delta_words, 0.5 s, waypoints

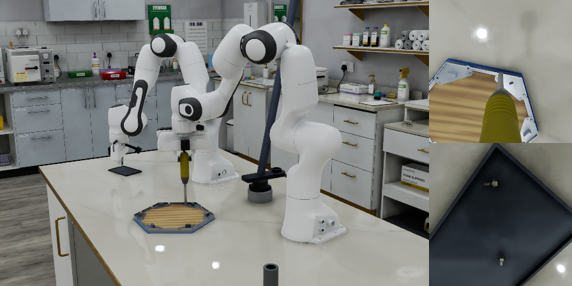R -469 661 2386, 0 100 0, -9 0 -100, 9. L -125 508 1892, -1 100 2, 98 0 18, 34. Camera 707, 0 23 97, 100 2 0

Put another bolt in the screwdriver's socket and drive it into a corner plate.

R tipaway 0 open 1 L down 5 tipaway 0 close 7
